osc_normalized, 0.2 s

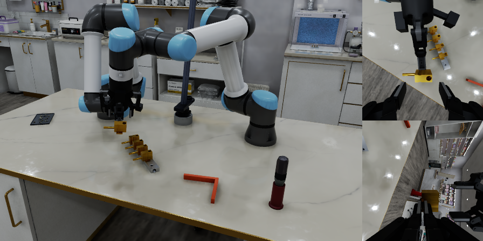R 539 -52 205, 81 50 -30, 21 23 95, 4. L 587 -15 273, -21 -23 -95, -49 87 -10, 64. Camera 1453 545 674, -86 -33 -39, -36 93 1

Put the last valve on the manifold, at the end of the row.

[0.000, 0.002, -0.004, 0.002, -0.009, 0.001, 1.00, -0.015, -0.005, -0.058, -0.005, 0.013, 0.014, -0.37]
